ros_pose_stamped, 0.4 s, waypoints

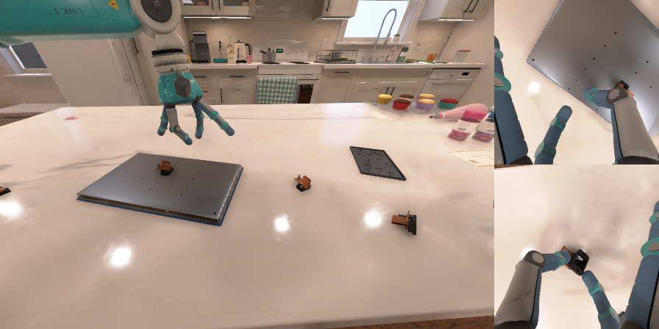R 382 -443 28, 12 -10 -99, 65 76 0, 24, tips 0 -19 123, 96 0 109, 0 19 123, -96 0 109. L 500 158 99, -4 -12 -99, -97 25 1, 22, tips 0 17 123, 96 0 109, 0 -17 123, -92 0 112. Base. Camera 165 7 255, 83 7 -56, 8 -100 0
right_pose: {position: {x: 0.3816, y: -0.4435, z: 0.0277}, orientation: {x: 0.343, y: 0.936, z: -0.027, w: 0.076}}
right_gripper: {position: 0.0243}
right_thumb: {thumb_x: 0.0000, thumb_y: -0.0190, thumb_z: 0.1234}
right_index: {index_x: 0.0960, index_y: 0.0000, index_z: 0.1087}
right_middle: {middle_x: 0.0000, middle_y: 0.0187, middle_z: 0.1232}
right_ring: {ring_x: -0.0960, ring_y: 0.0000, ring_z: 0.1087}
left_pose: {position: {x: 0.4999, y: 0.1579, z: 0.0991}, orientation: {x: 0.611, y: -0.789, z: 0.034, w: 0.053}}
left_gripper: {position: 0.0215}
left_thumb: {thumb_x: 0.0000, thumb_y: 0.0174, thumb_z: 0.1231}
left_index: {index_x: 0.0958, index_y: 0.0000, index_z: 0.1087}
left_middle: {middle_x: 0.0000, middle_y: -0.0175, middle_z: 0.1234}
left_ring: {ring_x: -0.0924, ring_y: 0.0000, ring_z: 0.1119}
base: {forward: 0.0000, left: 0.0000, turn_left: 0.000}

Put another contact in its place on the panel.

right_pose: {position: {x: 0.3820, y: -0.4434, z: 0.0277}, orientation: {x: 0.343, y: 0.936, z: -0.027, w: 0.076}}
right_gripper: {position: 0.0014}
right_thumb: {thumb_x: 0.0000, thumb_y: -0.0114, thumb_z: 0.1236}
right_index: {index_x: 0.0967, index_y: 0.0000, index_z: 0.1088}
right_middle: {middle_x: 0.0000, middle_y: 0.0127, middle_z: 0.1233}
right_ring: {ring_x: -0.0967, ring_y: 0.0000, ring_z: 0.1088}
left_pose: {position: {x: 0.5000, y: 0.1579, z: 0.0990}, orientation: {x: 0.611, y: -0.789, z: 0.034, w: 0.054}}
left_gripper: {position: 0.0212}
left_thumb: {thumb_x: 0.0000, thumb_y: 0.0172, thumb_z: 0.1231}
left_index: {index_x: 0.0959, index_y: 0.0000, index_z: 0.1086}
left_middle: {middle_x: 0.0000, middle_y: -0.0176, middle_z: 0.1233}
left_ring: {ring_x: -0.0956, ring_y: 0.0000, ring_z: 0.1088}
base: {forward: -0.0002, left: 0.0000, turn_left: 0.000}
